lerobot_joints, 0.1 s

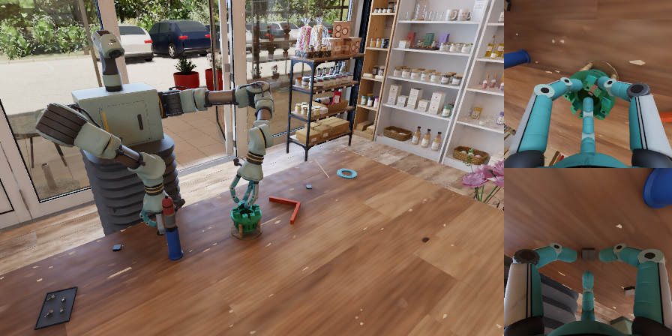R joints 107 3 -132 116 -105 54 -9, 373 -13 788, 1 0 -100, 21 -98 0, 37, tips 0 -26 132, 23 13 133, -24 14 132. L joints 103 52 -117 97 -87 71 138, 503 249 865, -1 -34 -94, -53 80 -29, 30, tips 0 26 147, 16 -9 145, -22 -12 147. Torso joints 304. Base. Camera 1252 -254 1460, -72 52 -46, 59 81 -1
{"right_j1.pos": 107.5, "right_j2.pos": 3.3, "right_j3.pos": -132.0, "right_j4.pos": 116.3, "right_j5.pos": -105.5, "right_j6.pos": 53.5, "right_j7.pos": -9.1, "right_grip.pos": 26, "right_thumb_x.pos": 0.0, "right_thumb_y.pos": -26.4, "right_thumb_z.pos": 132.3, "right_index_x.pos": 22.9, "right_index_y.pos": 13.0, "right_index_z.pos": 132.5, "right_middle_x.pos": -23.6, "right_middle_y.pos": 13.7, "right_middle_z.pos": 132.3, "left_j1.pos": 102.6, "left_j2.pos": 51.8, "left_j3.pos": -116.5, "left_j4.pos": 97.2, "left_j5.pos": -86.6, "left_j6.pos": 70.7, "left_j7.pos": 138.3, "left_grip.pos": 21, "left_thumb_x.pos": 0.0, "left_thumb_y.pos": 25.6, "left_thumb_z.pos": 146.6, "left_index_x.pos": 15.8, "left_index_y.pos": -9.4, "left_index_z.pos": 144.6, "left_middle_x.pos": -22.1, "left_middle_y.pos": -12.3, "left_middle_z.pos": 146.8, "t1.pos": 304.2, "forward.pos": 0.0, "left.pos": 0.0, "turn_left.pos": 0.0}

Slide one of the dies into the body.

{"right_j1.pos": 107.5, "right_j2.pos": 3.2, "right_j3.pos": -132.0, "right_j4.pos": 116.4, "right_j5.pos": -105.5, "right_j6.pos": 53.6, "right_j7.pos": -8.9, "right_grip.pos": 26, "right_thumb_x.pos": 0.0, "right_thumb_y.pos": -25.8, "right_thumb_z.pos": 132.4, "right_index_x.pos": 23.0, "right_index_y.pos": 13.0, "right_index_z.pos": 132.4, "right_middle_x.pos": -23.7, "right_middle_y.pos": 13.7, "right_middle_z.pos": 132.2, "left_j1.pos": 102.4, "left_j2.pos": 51.4, "left_j3.pos": -116.4, "left_j4.pos": 96.6, "left_j5.pos": -86.4, "left_j6.pos": 70.7, "left_j7.pos": 138.1, "left_grip.pos": 23, "left_thumb_x.pos": 0.0, "left_thumb_y.pos": 25.1, "left_thumb_z.pos": 146.5, "left_index_x.pos": 20.2, "left_index_y.pos": -11.4, "left_index_z.pos": 146.2, "left_middle_x.pos": -22.3, "left_middle_y.pos": -12.3, "left_middle_z.pos": 146.8, "t1.pos": 304.3, "forward.pos": 0.0, "left.pos": 0.0, "turn_left.pos": 0.0}
